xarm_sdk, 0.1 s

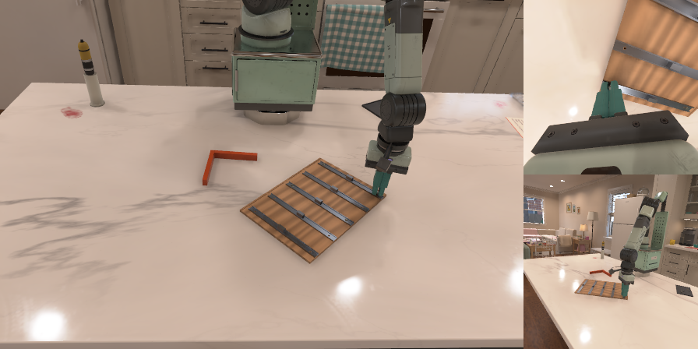R 433 246 31, 1 0 -100, -30 -95 0, 4. Camera 1155 -93 649, -78 5 -62, 3 100 4
arm.set_servo_cartesian([433.2, 245.6, 30.7, -179.9, -0.3, -17.3])
arm.set_gripper_position(41)

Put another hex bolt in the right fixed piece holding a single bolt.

arm.set_servo_cartesian([433.2, 245.6, 28.7, -179.9, -0.3, -17.3])
arm.set_gripper_position(0)
